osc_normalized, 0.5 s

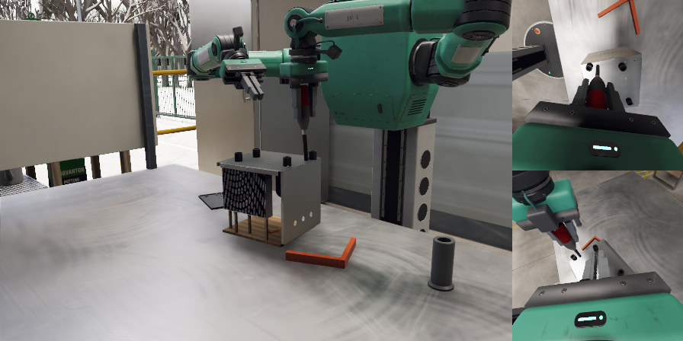R 567 -7 350, 21 79 -57, 97 -26 0, 5. L 512 105 306, -4 -2 -100, 99 -16 -4, 34. Camera 1343 865 438, -64 -73 -24, -75 67 -3

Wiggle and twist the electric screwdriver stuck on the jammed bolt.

[0.000, 0.001, 0.000, 0.000, 0.000, 0.000, 0.86, -0.031, 0.004, -0.003, 0.004, -0.049, -0.018, -0.08]
